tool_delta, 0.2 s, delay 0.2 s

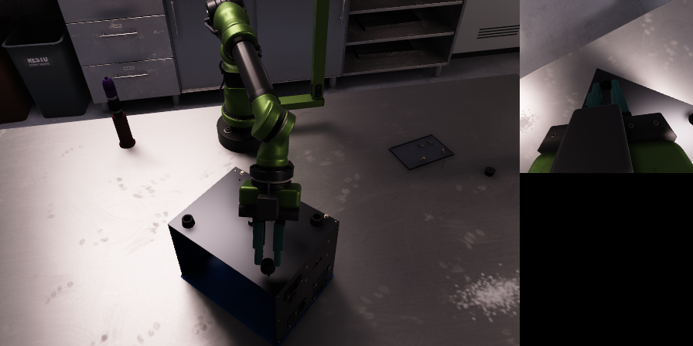R -10 606 438, -6 87 -50, -99 0 13, 20. Camera 1587, -3 69 72, 100 4 0

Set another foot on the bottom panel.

R490500515500500500480
